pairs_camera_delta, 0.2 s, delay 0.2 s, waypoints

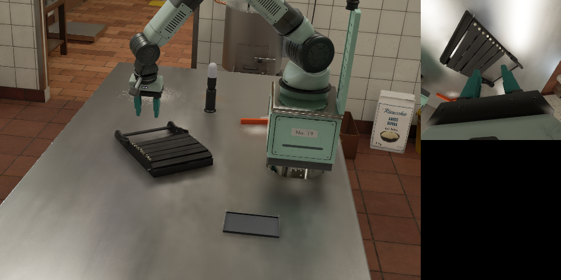R -193 -88 1817, -3 76 65, -99 -10 7, 45. Camera 874, 6 -90 -42

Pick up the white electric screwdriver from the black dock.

position x=-3 y=-39 z=+36 rotation rx=-1.3 ry=+3.1 rz=+1.5 grip=+13
